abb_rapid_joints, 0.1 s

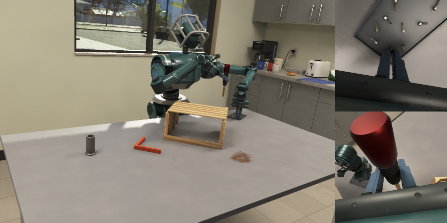R joints 73 32 -50 120 -117 70 27, 476 5 299, 54 68 -50, 78 -62 0, 29. L joints 90 50 -105 110 -95 76 -155, 426 213 19, 0 0 -100, 57 82 0, 7. Torso joints 289. Base. Camera 1801 -1319 589, -79 54 -28, 54 84 8
T_ROB_R: MoveAbsJ [72.7,32.1,-50.0,119.5,-116.7,70.1,27.3], vmax, fine, tool0;
T_ROB_R: g_MoveTo 29.3;
T_ROB_L: MoveAbsJ [90.4,50.2,-105.0,109.7,-94.6,76.0,-154.6], vmax, fine, tool0;
T_ROB_L: g_MoveTo 7.0;
Set_torso [289.3];
Set_base [0.0,0.0,0.0];

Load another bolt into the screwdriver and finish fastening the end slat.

T_ROB_R: MoveAbsJ [72.7,32.1,-49.9,119.6,-116.7,70.1,27.3], vmax, fine, tool0;
T_ROB_R: g_MoveTo 0.1;
T_ROB_L: MoveAbsJ [90.0,50.1,-105.1,109.6,-95.1,75.6,-154.5], vmax, fine, tool0;
T_ROB_L: g_MoveTo 8.5;
Set_base [0.0,-0.1,0.0];
